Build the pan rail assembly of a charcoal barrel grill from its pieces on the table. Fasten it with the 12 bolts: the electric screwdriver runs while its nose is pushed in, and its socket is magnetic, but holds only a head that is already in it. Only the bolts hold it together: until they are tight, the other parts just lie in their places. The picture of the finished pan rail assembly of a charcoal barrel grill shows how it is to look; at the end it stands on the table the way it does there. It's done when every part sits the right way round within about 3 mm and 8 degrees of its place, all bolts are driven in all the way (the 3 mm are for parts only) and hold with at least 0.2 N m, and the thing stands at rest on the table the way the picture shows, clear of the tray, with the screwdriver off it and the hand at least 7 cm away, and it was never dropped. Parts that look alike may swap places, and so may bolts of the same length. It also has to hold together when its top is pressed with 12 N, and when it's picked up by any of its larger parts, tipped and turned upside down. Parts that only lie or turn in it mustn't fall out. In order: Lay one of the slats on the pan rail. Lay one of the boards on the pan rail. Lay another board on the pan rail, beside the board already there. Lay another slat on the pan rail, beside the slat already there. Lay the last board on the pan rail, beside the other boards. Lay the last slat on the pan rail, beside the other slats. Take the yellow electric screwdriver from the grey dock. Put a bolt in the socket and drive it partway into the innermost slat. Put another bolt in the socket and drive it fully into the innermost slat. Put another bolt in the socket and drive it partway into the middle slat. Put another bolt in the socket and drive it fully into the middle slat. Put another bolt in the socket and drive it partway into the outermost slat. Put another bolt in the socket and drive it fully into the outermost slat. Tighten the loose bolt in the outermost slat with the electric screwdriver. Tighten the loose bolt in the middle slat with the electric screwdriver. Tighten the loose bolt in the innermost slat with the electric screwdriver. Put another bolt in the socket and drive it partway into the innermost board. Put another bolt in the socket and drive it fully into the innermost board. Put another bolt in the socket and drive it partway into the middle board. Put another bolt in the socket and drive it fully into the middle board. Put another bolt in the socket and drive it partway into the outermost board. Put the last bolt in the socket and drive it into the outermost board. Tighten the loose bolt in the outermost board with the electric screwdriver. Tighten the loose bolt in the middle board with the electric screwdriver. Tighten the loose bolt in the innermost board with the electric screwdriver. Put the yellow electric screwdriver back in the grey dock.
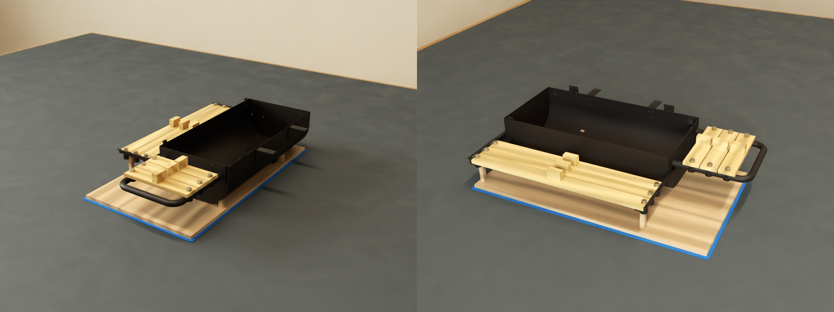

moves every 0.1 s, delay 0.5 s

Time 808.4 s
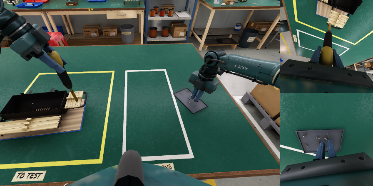C545 R570625364490599491564499423011e606551302 L437568346543589512474500597035e384546277

hold
hold
hold
hold
hold
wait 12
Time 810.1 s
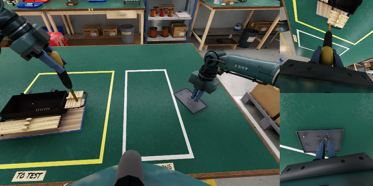C545 R570625364490599491564499423011e606551302 L437568346543589512474500597035e384546277

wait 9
L500500498
L500500496
L499501494
L499501495
L500502496
L500501498
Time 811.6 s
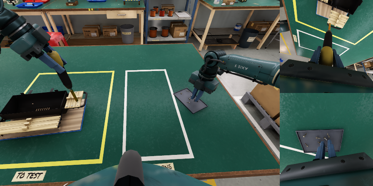C545 R570625364490599491564499423011e606551302 L437568346543589512474500597035e384546277

L500501499
L500501499
L500502500
hold
L500501500
